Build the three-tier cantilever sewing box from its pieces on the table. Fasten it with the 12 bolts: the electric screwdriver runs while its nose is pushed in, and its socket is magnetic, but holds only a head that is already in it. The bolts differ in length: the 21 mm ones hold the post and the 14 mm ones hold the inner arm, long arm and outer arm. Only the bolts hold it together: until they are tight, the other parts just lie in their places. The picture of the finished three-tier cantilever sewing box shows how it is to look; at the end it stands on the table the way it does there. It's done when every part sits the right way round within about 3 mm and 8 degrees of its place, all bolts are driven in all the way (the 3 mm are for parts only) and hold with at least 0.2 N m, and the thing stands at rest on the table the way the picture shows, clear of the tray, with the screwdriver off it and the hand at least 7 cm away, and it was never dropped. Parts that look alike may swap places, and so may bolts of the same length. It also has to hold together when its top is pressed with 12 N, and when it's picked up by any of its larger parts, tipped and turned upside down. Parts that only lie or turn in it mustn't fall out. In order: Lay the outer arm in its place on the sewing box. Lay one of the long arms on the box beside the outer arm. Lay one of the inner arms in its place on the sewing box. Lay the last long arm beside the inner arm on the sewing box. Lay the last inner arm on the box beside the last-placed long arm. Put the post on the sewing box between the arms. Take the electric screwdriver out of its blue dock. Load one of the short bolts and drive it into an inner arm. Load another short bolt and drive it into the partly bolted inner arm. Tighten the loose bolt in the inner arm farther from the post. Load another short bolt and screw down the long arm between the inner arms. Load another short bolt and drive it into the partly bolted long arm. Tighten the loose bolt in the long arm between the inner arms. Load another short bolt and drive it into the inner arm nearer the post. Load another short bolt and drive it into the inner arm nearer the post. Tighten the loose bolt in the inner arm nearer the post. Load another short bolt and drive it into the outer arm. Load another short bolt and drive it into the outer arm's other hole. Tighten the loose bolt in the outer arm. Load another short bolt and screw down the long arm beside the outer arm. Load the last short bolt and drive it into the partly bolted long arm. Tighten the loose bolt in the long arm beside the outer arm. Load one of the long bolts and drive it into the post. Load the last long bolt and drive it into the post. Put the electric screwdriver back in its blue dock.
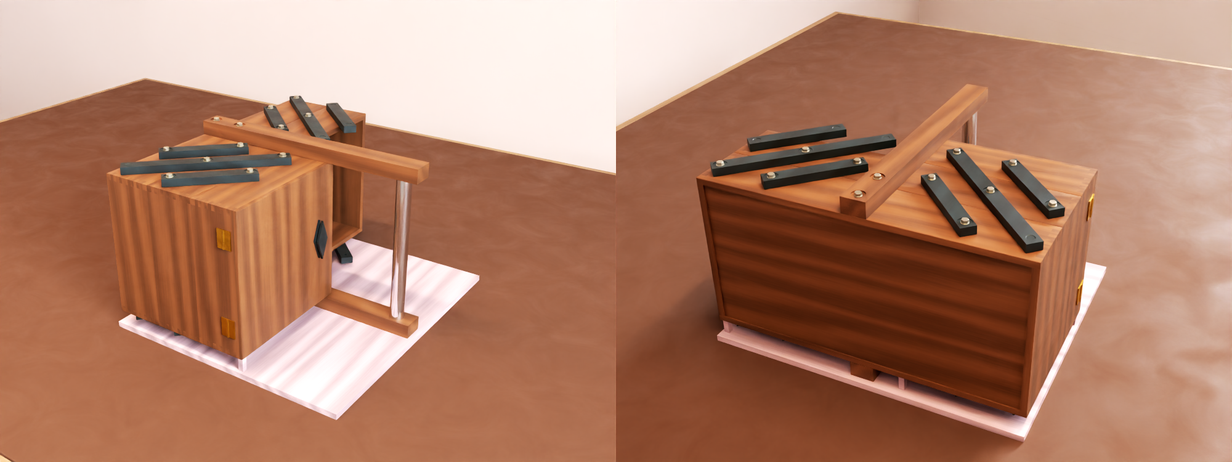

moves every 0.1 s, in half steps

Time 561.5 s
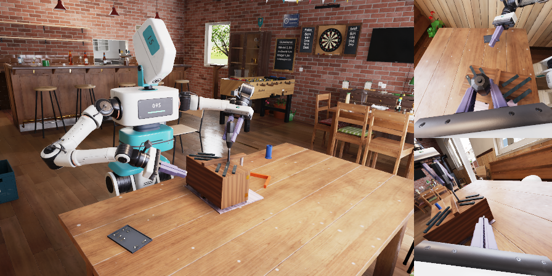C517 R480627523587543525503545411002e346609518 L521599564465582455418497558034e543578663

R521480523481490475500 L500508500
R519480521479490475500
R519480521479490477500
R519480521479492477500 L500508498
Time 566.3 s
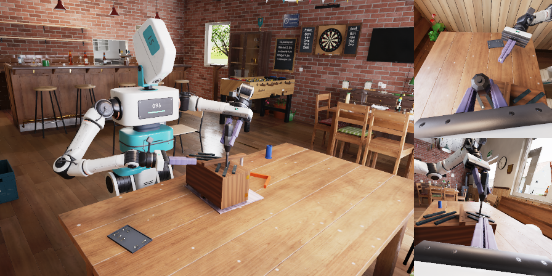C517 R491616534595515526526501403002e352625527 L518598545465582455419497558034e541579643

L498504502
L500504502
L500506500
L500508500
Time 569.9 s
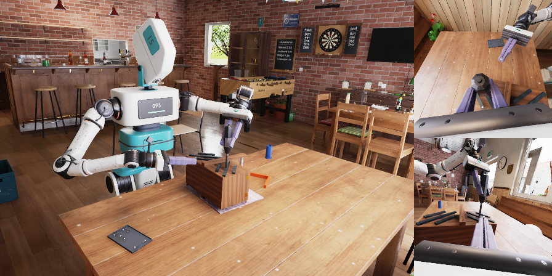C517 R490616534595514526526501403002e352625527 L518600546465582455418497558034e541580644

hold
L498510500
hold
hold
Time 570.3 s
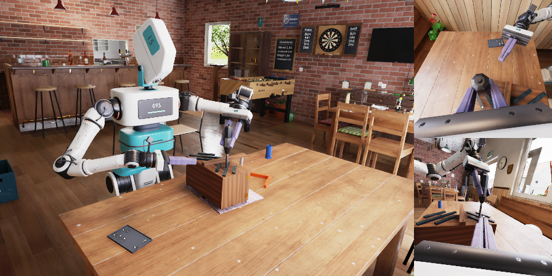C517 R490616534595514526526501403002e352625527 L518600546465582455418497558034e541581644

hold
hold
hold
hold
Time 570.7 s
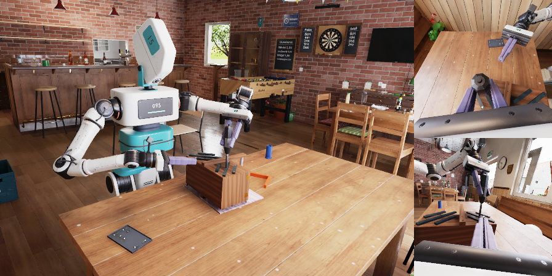C517 R490616534595514526526501403002e352625527 L518600546465582455418497558034e541581644

hold
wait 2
Le502494504
hold
L500508500
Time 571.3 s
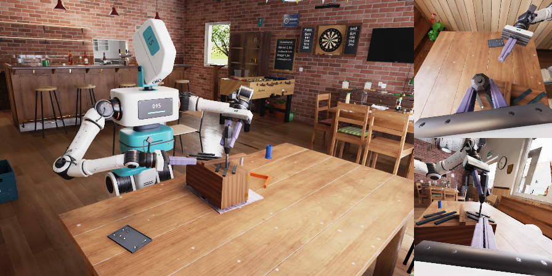C517 R490616534595515526526501403002e352625527 L518600546465582455418497558034e542579645

hold
hold
hold
hold
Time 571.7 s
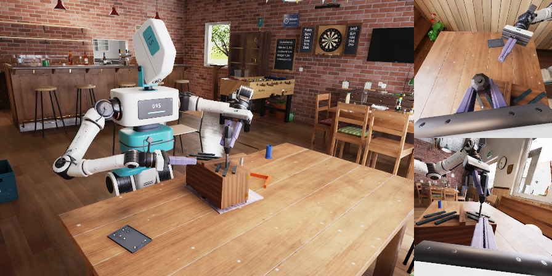C517 R490616534595514526526501403002e352625527 L518600546465582455418497558034e542579645

hold
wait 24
R506500500 L500506500
R514500502 L500504500
R524502505 L500496500
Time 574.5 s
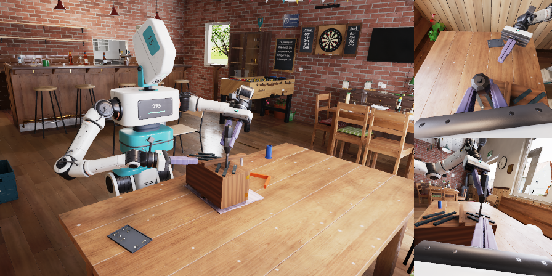C517 R492616534595514526526501404002e353625527 L518600546465582455418497558034e542579645

R532502507 L500488500
R538504509 L498474500
R542504511 L498454500
R536504511 L500440502
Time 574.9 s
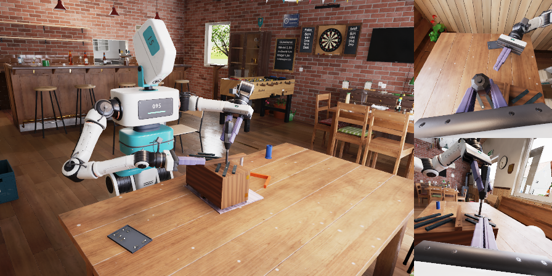C517 R501616536595514526526501404002e362627526 L518593545465582455419497558034e542577643

R530504509 L500440502
R520504507 L492440498
R512502504 L480446493
R504502502 L462460485
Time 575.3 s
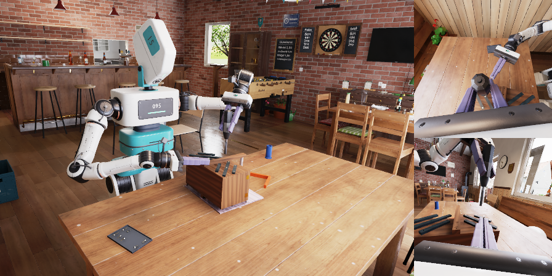C517 R505617538595514526526501404002e366628526 L515581544465582455419497558034e541570639

L447476477
L435488472
R500500500 L433496472500502498500
L443502476
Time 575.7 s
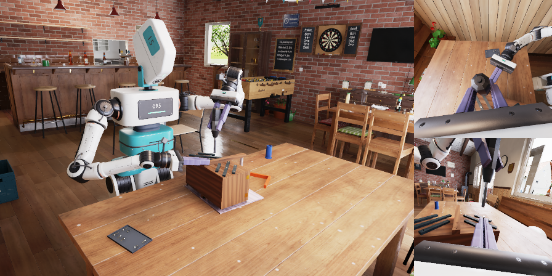C517 R505617538595514526526501403002e367628526 L501580538465583456419497559034e538567632

L456506483
L476506489
L490504496
L496502500
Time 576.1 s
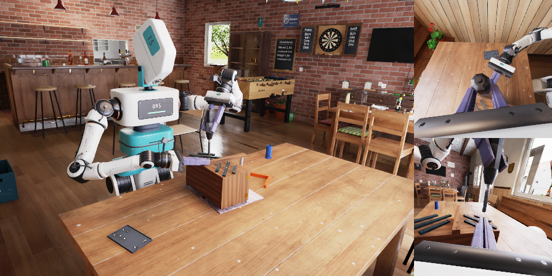C517 R505617538595515526526501404002e367628526 L496581536465583456419497559034e537567629

hold
hold
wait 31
L502502500
L502506498
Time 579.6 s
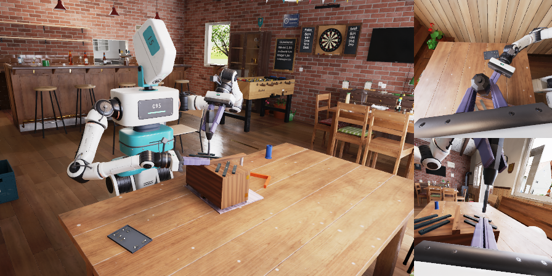C517 R505617538595514526526501404002e367628526 L496582536465583456419497559034e537568629

L502510498
L502514498
L502512500
L500510500
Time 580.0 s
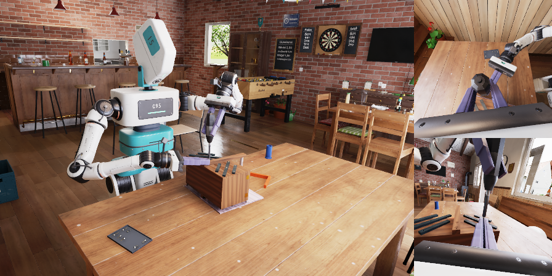C517 R505617538595515526526501403002e367628526 L497585536465583456419497559034e537569629

L500508500
L500510500
L500512500
L500510500
